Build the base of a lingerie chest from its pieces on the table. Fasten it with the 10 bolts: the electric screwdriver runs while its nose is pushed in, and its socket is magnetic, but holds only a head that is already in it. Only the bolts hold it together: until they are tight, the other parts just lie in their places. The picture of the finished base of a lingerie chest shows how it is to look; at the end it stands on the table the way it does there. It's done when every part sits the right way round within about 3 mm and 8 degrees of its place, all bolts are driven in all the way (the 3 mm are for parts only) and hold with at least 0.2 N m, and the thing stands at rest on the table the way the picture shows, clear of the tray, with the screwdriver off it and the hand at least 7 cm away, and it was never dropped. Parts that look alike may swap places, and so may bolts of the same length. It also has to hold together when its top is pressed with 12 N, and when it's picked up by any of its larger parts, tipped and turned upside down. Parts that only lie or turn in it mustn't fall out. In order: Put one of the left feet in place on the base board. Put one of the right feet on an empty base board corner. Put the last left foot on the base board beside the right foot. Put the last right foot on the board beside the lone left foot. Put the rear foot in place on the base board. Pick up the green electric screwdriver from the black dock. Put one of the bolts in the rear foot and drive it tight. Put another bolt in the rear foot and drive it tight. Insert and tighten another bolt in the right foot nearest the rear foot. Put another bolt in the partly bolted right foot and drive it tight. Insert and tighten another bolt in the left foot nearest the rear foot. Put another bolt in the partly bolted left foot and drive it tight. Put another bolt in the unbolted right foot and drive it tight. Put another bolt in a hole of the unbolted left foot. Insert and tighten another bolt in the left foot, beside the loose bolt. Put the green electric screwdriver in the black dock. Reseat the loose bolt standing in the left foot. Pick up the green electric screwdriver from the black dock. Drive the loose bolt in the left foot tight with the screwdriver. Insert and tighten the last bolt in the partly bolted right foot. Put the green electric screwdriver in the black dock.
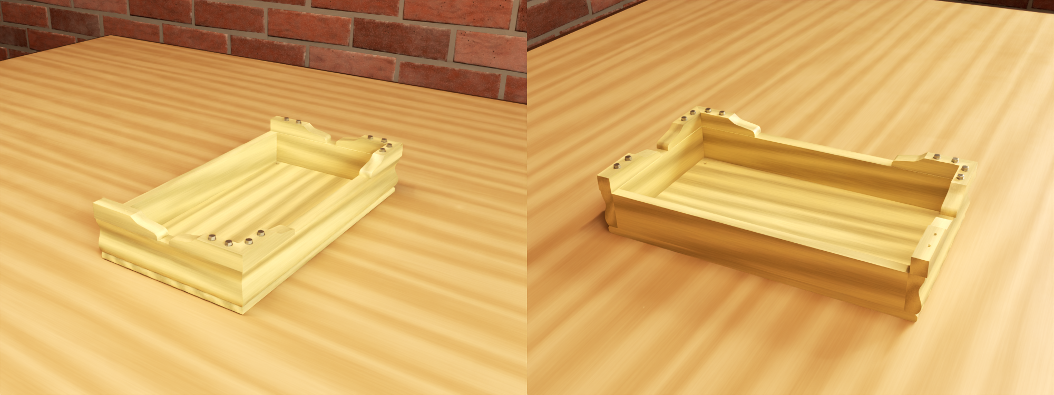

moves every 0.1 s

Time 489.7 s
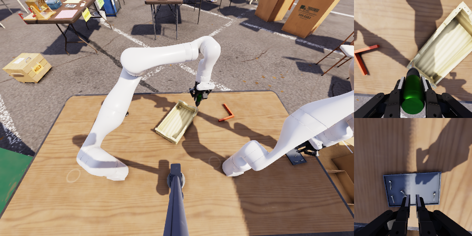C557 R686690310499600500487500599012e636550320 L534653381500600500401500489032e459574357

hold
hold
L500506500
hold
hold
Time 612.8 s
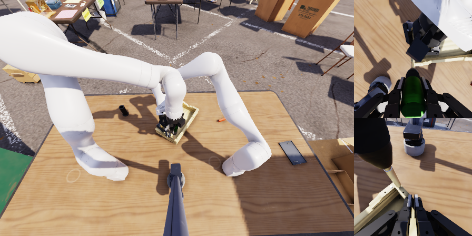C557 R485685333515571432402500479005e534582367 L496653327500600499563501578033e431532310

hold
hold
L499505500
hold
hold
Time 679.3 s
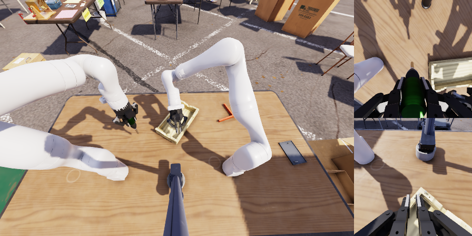C557 R505674335514575435401506485012e548567363 L438641332502600501563498578034e411528264

R554501498507509494500 L470501523
R552502498508510494500 L477500520
R552503498508510493500e531473480 L482500515
R553503498508510493500 L488499511501500500500
R553503497508510494500 L493499507
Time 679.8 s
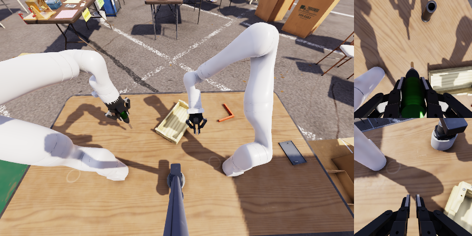C557 R533676333512582444402518505012e565552353 L428641341502600502563497578034e412527270

R552503497508511494500 L496499504
R552503497508511494500 L498499502
R552503498508511494500
R553504498508511495500 L500500500
R553504497508511495500
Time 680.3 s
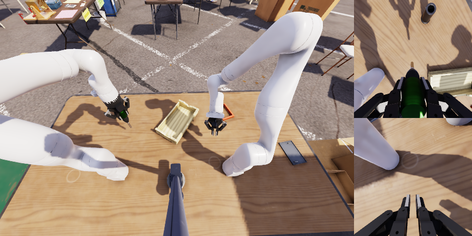C557 R561678332509588453407525528012e577541339 L427641342502600502563497578034e413527270

R552503497508512495500
R551502498508512495500
R551503498508512495500
R552503498508511496500
R552503498507511496500
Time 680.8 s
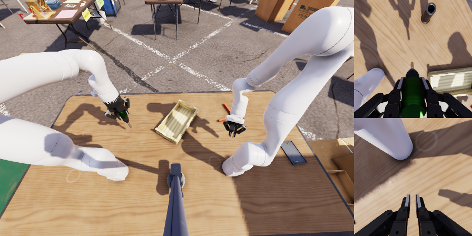C557 R588680330507593464418526551012e587535327 L427641341502600502563497578034e413527270

R551503498507512496500e519495482
R551503497507512496500
R552503497508512496500
R553503497508512497500
R553503498507513497500
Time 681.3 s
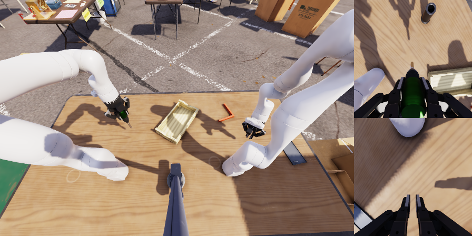C557 R615682328504597475433522571012e597533318 L427641341502600502563497578034e413527270

R552503498507513497500
R552503498507513498500
R553503497507513498500
R554503498507513498500
R553504497507513499500
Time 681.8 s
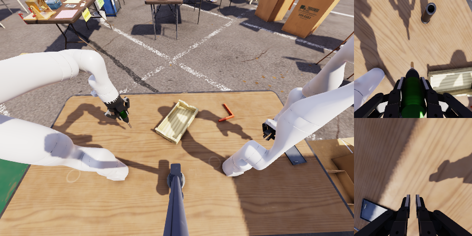C557 R640683327503599485451514586012e610535314 L427641341502600502563497578034e413527270

R552504498507513500500
R552503498507513500500
R552504498506512500500e534511487
R551505497506512500500
R548506498505510500500
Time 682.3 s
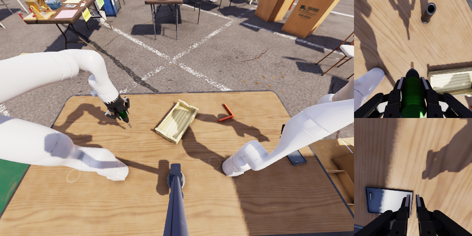C557 R667685326500600496472504596012e627541308 L427641341502600502563497578034e413527270

R543506497504507500500
R536507498502504500500
R530508498
R522509500501501500500
R516510499
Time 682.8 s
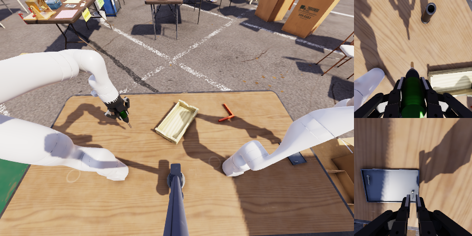C557 R686690325499600500480500598012e640548307 L427641341502600502563497578034e413527270

R509509500
R504508500
R501507500
R500506500
R500503500
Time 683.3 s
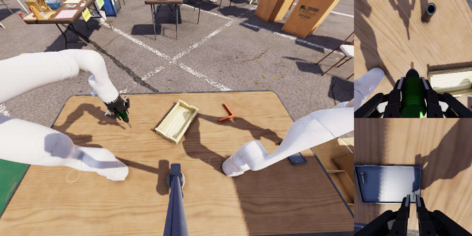C557 R688693325499600500480500598012e644551307 L427641341502600502563497578034e413527270

R500502500
hold
R500501500
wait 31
R500501500
R499503500
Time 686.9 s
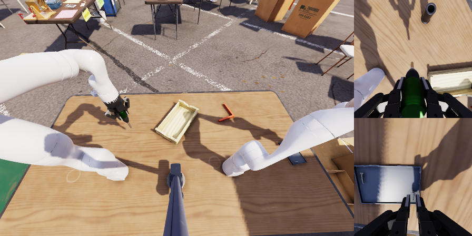C557 R688694325500600500480500598012e644551307 L427641341502600502563497578034e413527270

R499505500
R499506500
R499506501
R499506500500499500500
R499505500
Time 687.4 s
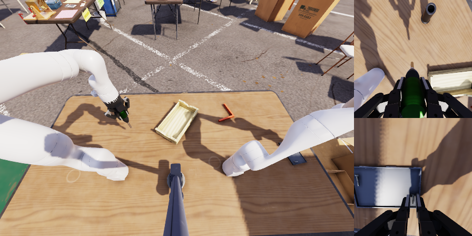C557 R687697325499600500479500598012e645553308 L427641341502600502563497578034e413527270

R500503500
R500502500500499500500
R502501497500495500500
R503501494500491500500
R503501493500490500500
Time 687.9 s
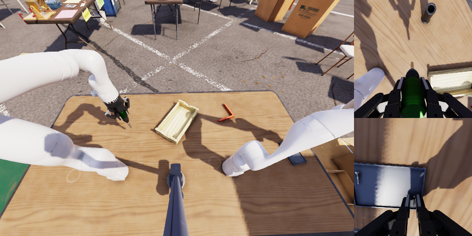C557 R688698323500600500473500596012e647553307 L427641341502600502563497578034e413527270

R502501496500490500500
R502501496500493500500
R502501497500495500500
R501500498500497500500
hold
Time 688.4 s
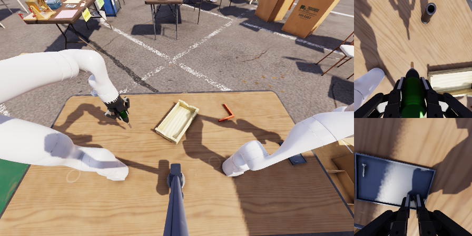C557 R689699322499600500461500592012e648554304 L427641341502600502563497578034e413527270

R499499501
R499500503
R499500502
hold
hold
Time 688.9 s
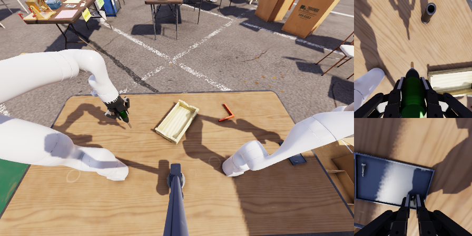C557 R689698322500600500461500592012e648554305 L427641341502600502563497578034e413527270

hold
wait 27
R499500500500498500500
R498500500500493500500
R498500499500490500500
R501500497500492500500
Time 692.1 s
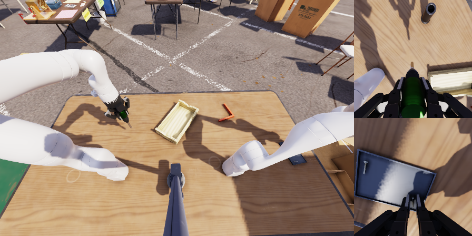C557 R688698322500600500453500589012e648554304 L427641341502600502563497578034e413527270

R502500497500495500500
R502500498500496500500
R501501498500497500500
R502501498500498500500
R501501499500498500500
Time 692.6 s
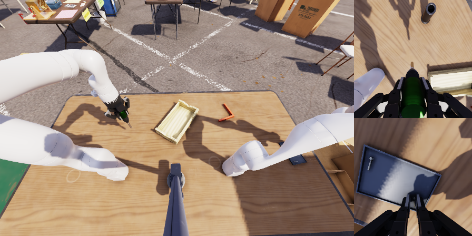C557 R689699321500600500447500585012e649554302 L427641341502600502563497578034e413527270

R501500499
hold
R499500501
R498500503
hold
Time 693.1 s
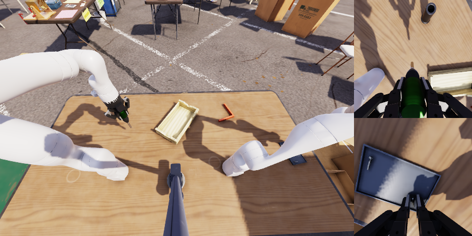C557 R689699321500600500446500584012e649554302 L427641341502600502563497578034e413527270

hold
hold
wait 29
R500499500500501500500
R501499500500503500500
R502499500500505500500
